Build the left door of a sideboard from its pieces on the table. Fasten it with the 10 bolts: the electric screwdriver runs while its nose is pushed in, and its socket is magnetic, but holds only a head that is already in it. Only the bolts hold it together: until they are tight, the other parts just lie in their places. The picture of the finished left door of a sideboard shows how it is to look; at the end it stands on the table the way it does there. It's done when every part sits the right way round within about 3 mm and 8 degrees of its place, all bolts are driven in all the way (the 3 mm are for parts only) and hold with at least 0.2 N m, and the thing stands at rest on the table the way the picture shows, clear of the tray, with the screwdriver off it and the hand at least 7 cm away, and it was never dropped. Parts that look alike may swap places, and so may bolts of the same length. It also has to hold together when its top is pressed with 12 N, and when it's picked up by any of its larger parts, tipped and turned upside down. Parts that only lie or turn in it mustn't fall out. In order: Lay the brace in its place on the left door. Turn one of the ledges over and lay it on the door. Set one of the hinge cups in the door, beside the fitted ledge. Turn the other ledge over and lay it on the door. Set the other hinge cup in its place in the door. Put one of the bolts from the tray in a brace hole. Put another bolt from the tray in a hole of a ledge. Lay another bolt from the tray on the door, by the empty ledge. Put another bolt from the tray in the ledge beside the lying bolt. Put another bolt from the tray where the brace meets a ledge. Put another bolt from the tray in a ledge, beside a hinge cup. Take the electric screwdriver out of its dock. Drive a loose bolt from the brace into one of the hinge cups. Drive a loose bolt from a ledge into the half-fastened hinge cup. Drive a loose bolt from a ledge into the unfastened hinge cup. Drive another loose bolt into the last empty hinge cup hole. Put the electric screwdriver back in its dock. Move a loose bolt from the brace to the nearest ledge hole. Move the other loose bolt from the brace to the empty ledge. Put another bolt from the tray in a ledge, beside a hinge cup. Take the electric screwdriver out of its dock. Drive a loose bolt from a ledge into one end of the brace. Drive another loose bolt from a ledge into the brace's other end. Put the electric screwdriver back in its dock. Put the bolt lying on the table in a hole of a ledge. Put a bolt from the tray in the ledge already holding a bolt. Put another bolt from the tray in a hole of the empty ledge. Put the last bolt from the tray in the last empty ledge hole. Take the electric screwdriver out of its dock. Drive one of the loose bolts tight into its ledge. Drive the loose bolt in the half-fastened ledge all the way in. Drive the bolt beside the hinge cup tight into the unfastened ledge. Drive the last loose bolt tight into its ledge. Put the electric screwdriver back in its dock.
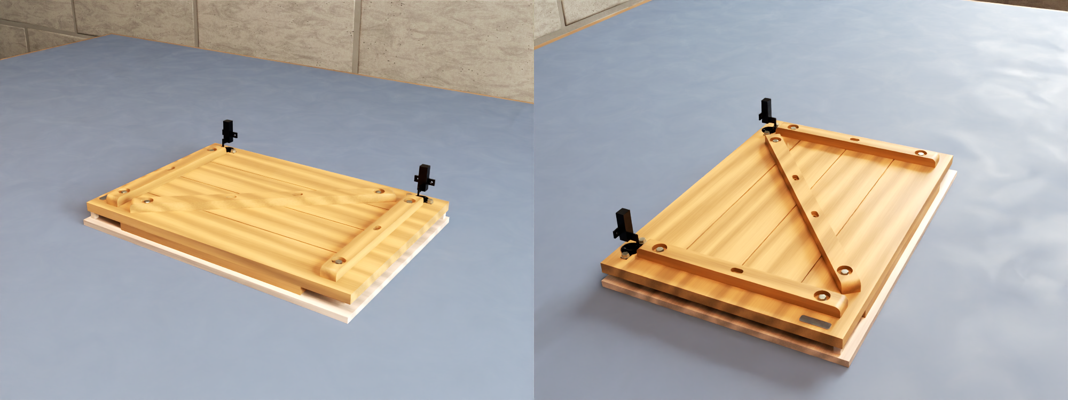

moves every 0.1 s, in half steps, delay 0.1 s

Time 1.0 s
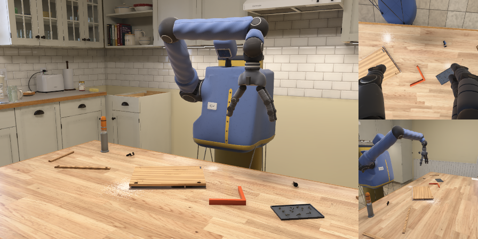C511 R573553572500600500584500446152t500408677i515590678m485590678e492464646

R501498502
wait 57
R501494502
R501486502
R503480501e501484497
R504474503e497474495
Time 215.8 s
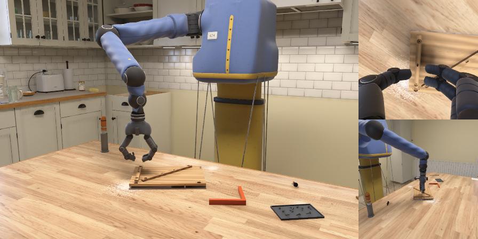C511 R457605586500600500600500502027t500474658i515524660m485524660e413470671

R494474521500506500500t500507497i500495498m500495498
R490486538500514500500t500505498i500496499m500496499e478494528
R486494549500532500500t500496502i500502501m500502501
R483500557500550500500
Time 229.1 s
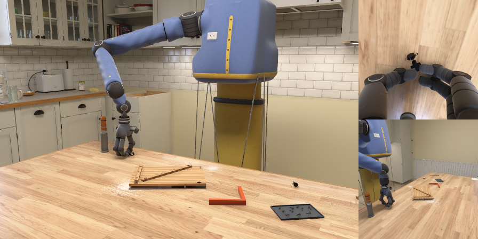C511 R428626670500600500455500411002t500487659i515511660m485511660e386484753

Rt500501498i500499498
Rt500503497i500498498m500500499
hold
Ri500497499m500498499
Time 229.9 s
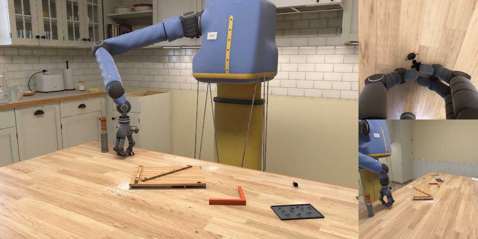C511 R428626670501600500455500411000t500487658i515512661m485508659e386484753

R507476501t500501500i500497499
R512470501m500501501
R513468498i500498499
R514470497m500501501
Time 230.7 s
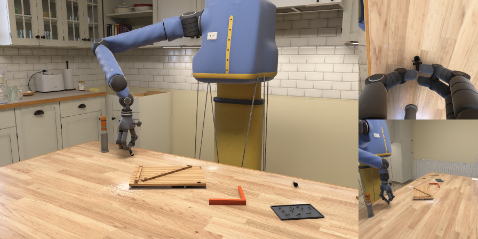C511 R433616670500600500455500411000t500487659i515511660m485509660e385481754

hold
hold
R502496499
hold
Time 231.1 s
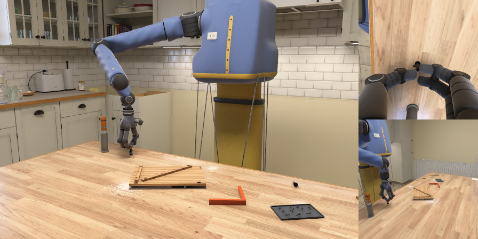C511 R434615671500600500455500411000t500487658i515511660m485509660e385481754

hold
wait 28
R504498500499500503500
R506502499497500508500
R508504498496500511500
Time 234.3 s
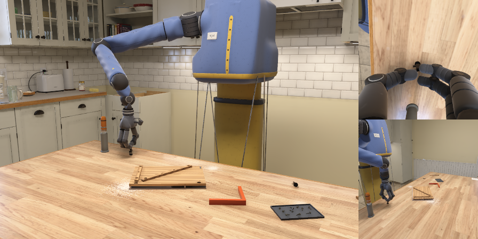C511 R434615670500600500455500411000t500487658i515511660m485509660e385481754

R508504498497500508500
R504502500500500504500
R503502501
R500500500
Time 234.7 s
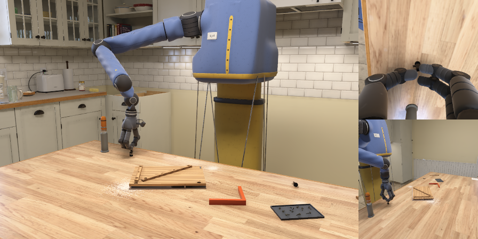C511 R435616670495600498455496411000t500487658i515511660m485509660e386483752

hold
R503498501
hold
Ri500499500
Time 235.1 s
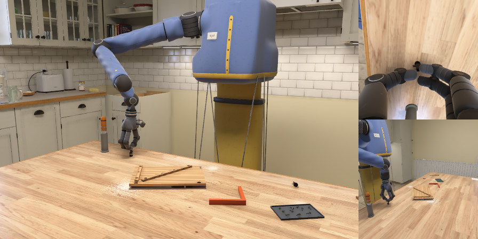C511 R435617670494600498455496411000t500487658i515511660m485509660e386483751

hold
hold
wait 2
Rt500499500i500501500
Rt500498500i500502500m500502500
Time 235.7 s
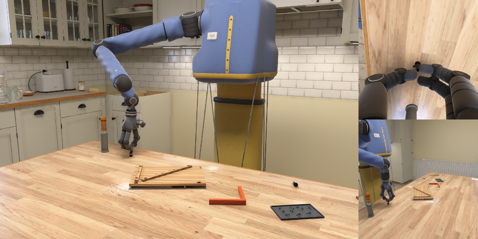C511 R435617670494600498455496411000t500487658i515511661m485509660e386483751

hold
Rt500499500m500503500
hold
hold
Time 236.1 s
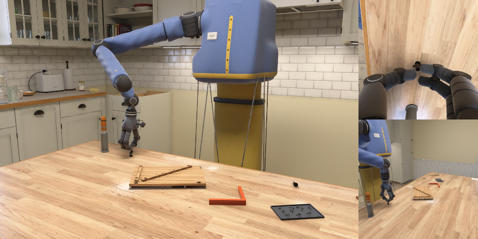C511 R435617670494600498455496411004t500486658i515513661m485511660e386483751

Ri500500499
R502488499
R504476498t500498500i500502499m500503500e496484502
R504470500t500494500i500506500m500506500
R504468500
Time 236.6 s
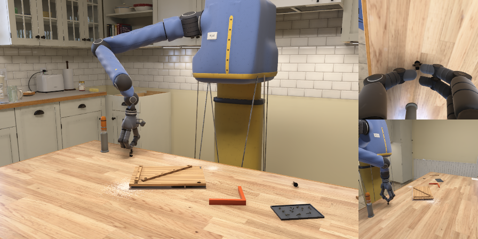C511 R435615670494600498455496411004t500486658i515513660m485512660e385481751

R503478501
hold
hold
hold
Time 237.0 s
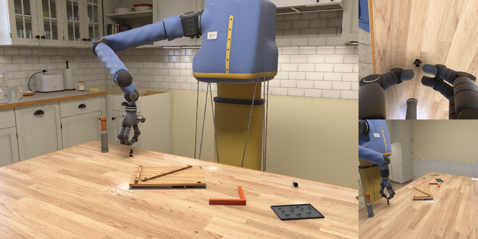C511 R435611670494600498455496411016t500480658i515518660m485518660e385479752

hold
R503496501
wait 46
R503490501
R501480502
R501474502
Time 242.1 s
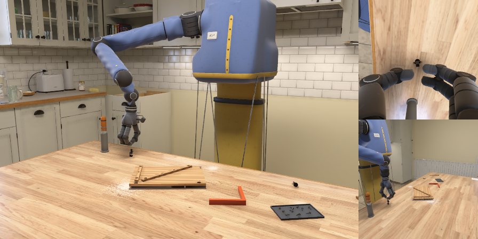C511 R435610670494600498455496411016t500480658i515518660m485518660e385479752

R504476503
R504482500
hold
hold
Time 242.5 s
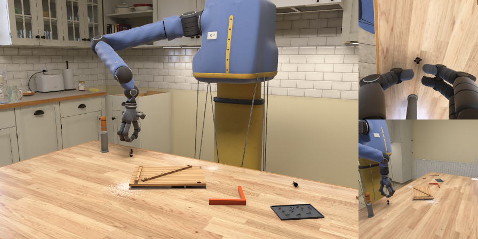C511 R435606670494600498455496411016t500480658i515518660m485518660e384477753

R503498501
hold
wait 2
Rt500498504i500503503m500503503
Rt500486513i500518514m500518514
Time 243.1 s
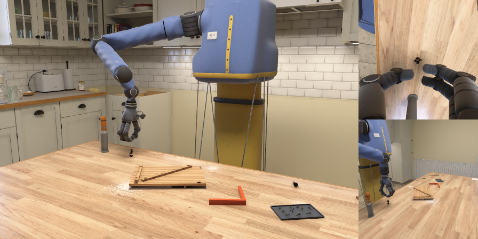C511 R435606670494600498455496411016t500479658i515518660m485518660e384477753

Rt500460521i500544521m500544521
Rt500441516i500559515m500559515
Rt500446505i500552504m500552504
Rt500469498
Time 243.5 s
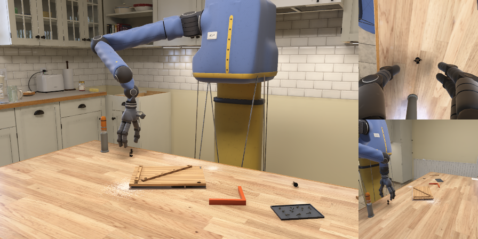C511 R435606670494600498455496411115t500432681i515569682m485568682e384477753

Rt500485496i500514497m500514497
hold
Rt500496499
Rt500499500
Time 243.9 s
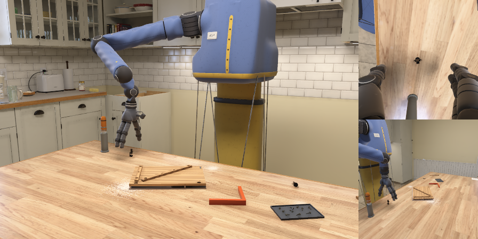C511 R435606670494600498455496411152t500409677i515590679m485590678e384477753

hold
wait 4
R503494501t500506500i500494500m500494500
R504484498500496500500t500512500i500488500m500488500
R502478495500486500500m500489500
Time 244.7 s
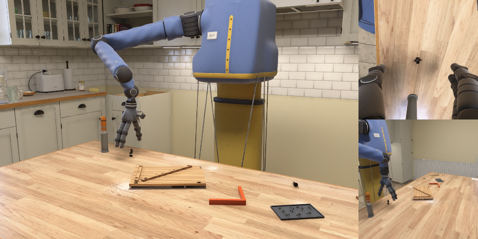C511 R435605670494600498455496411152t500410677i515589679m485588678e384477753

R502484495502464499500t500509499i500490499m500490499
R503494496504444498500t500507499i500490499m500490499e496488497
R502500495504436498500t500506500i500490500m500489500
R500502496504434498500t500506500i500489500m500488500
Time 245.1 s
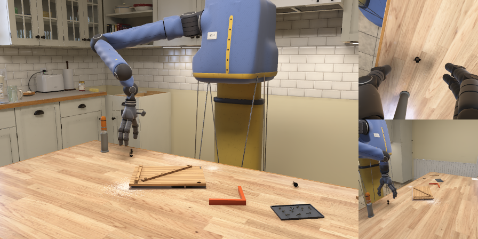C511 R435603669495600498480497402127t500423677i515574678m485573678e384475752

R500502496504436498500t500507500i500488500m500488500
R502504495503436496500t500508500i500489500m500488500e500494496
R503504496503434496500t500508500i500488500m500488500
R501502497501438497500t500508500i500488500m500488500
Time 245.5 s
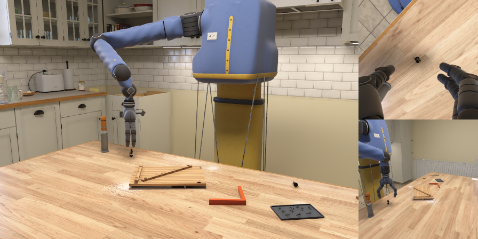C511 R434604668498600499524500403108t500430677i515562678m485561678e384474751

R502500499501446497500t500509500i500488500m500488500
R502504499501458497500t500509500i500488500m500488500
R503514496500480500500t500510500i500488500m500488500
R503518496t500509500i500488500m500488500
